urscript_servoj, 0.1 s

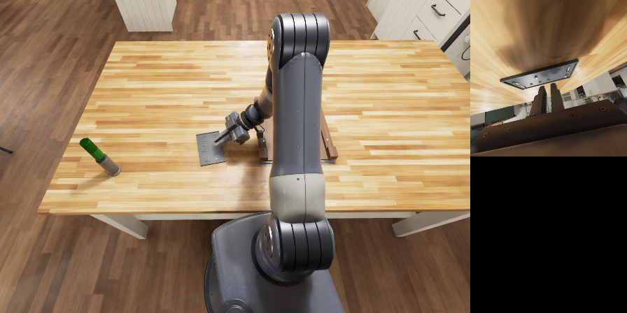R joints 10 57 92 58 64 33, 479 99 804, -5 78 -62, -100 -7 0, 11. Torso joints 471. Base. Camera 8 139 1480, 50 -11 -86, -22 -98 0
servoj([0.1718, 1.0024, 1.6047, 1.0067, 1.1133, 0.5821])
rq_move(229)
set_torso([0.471])
set_base([0.000, 0.000, 0.0000])

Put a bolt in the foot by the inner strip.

servoj([0.1643, 1.0092, 1.6061, 1.0214, 1.1121, 0.5728])
